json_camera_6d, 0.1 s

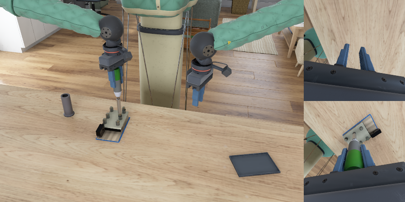R -134 -72 1029, 3 84 54, -56 46 -69, 31. L 165 -3 969, 0 83 56, -56 46 -69, 26. Base. Camera 721, 0 -83 -55
{"right": {"position": [-0.134, -0.072, 1.029], "rotation": [0.829, 0.285, -0.480, -0.558, 0.462, -0.689], "gripper": 0.031}, "left": {"position": [0.165, -0.003, 0.969], "rotation": [0.828, 0.311, -0.467, -0.561, 0.463, -0.686], "gripper": 0.026}, "base": [0.000, 0.000, 0.000]}

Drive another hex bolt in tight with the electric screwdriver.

{"right": {"position": [-0.135, -0.071, 1.029], "rotation": [0.829, 0.286, -0.480, -0.558, 0.462, -0.689], "gripper": 0.000}, "left": {"position": [0.165, -0.003, 0.969], "rotation": [0.827, 0.310, -0.468, -0.561, 0.463, -0.686], "gripper": 0.026}, "base": [0.000, 0.000, 0.000]}
